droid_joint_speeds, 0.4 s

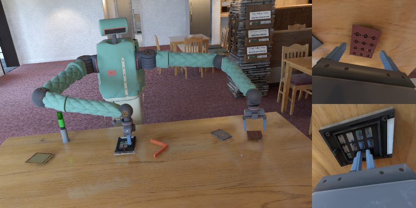R joints 85 22 -102 107 -99 78 0, 660 78 29, 0 0 -100, -100 6 0, 14. L joints 68 83 -80 80 86 -72 -19, 689 847 51, 11 5 -99, 30 95 8, 100. Torso joints 615. Base. Camera 2022 223 828, -92 2 -38, 6 100 -8

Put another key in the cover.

[0.00, 0.00, 0.00, 0.00, 0.00, 0.00, 0.00, 0.91, 0.00, 0.00, 0.00, 0.00, 0.00, 0.00, 0.00, 0.09, 0.000, 0.000, 0.000, 0.000]
